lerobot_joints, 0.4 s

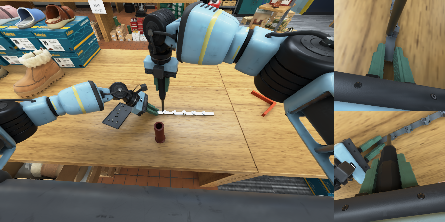R joints 128 0 -91 64 -83 92 74, 562 40 938, -1 0 -100, -17 -98 0, 27. L joints 101 38 -91 85 -62 45 -63, 557 77 777, 2 -74 -67, -100 -2 0, 15. Torso joints 360. Base. Camera 204 4 1253, 60 3 -80, 5 -100 0
{"right_j1.pos": 127.6, "right_j2.pos": 0.3, "right_j3.pos": -91.3, "right_j4.pos": 64.4, "right_j5.pos": -82.6, "right_j6.pos": 92.1, "right_j7.pos": 74.0, "right_grip.pos": 25, "left_j1.pos": 101.0, "left_j2.pos": 38.3, "left_j3.pos": -90.6, "left_j4.pos": 85.2, "left_j5.pos": -61.5, "left_j6.pos": 44.7, "left_j7.pos": -62.9, "left_grip.pos": 14, "t1.pos": 360.0, "forward.pos": 0.0, "left.pos": 0.0, "turn_left.pos": 0.0}

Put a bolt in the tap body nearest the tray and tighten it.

{"right_j1.pos": 127.1, "right_j2.pos": 0.2, "right_j3.pos": -91.6, "right_j4.pos": 64.3, "right_j5.pos": -82.8, "right_j6.pos": 91.8, "right_j7.pos": 73.9, "right_grip.pos": 0, "left_j1.pos": 101.0, "left_j2.pos": 38.3, "left_j3.pos": -90.6, "left_j4.pos": 85.1, "left_j5.pos": -61.5, "left_j6.pos": 44.8, "left_j7.pos": -62.9, "left_grip.pos": 0, "t1.pos": 359.8, "forward.pos": 0.0, "left.pos": -0.2, "turn_left.pos": 0.0}
